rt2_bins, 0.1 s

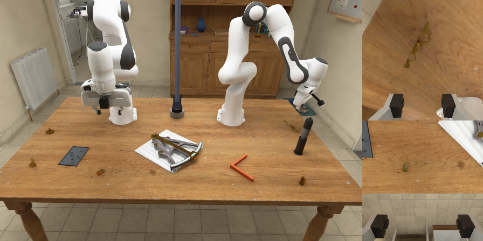R 516 -280 319, 0 0 -100, 0 100 0, 80. L 146 739 167, -7 -9 -99, 69 -72 2, 44. Camera 1387 28 822, -85 0 -53, -1 100 1

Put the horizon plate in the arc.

0 128 128 128 128 128 128 0 127 128 113 131 125 122 127
